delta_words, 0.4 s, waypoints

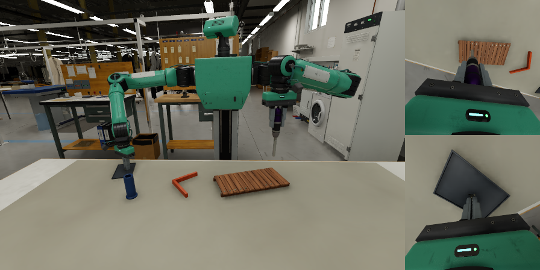R -421 500 935, -1 100 -1, -82 0 57, 2. L 277 222 726, 0 100 0, -100 0 -8, 29. Base. Camera 515, -1 33 94, 100 4 0

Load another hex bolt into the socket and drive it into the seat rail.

R up 8 open 1 L left 2 up 1 near 2 tipaway 0 close 29 B500500500
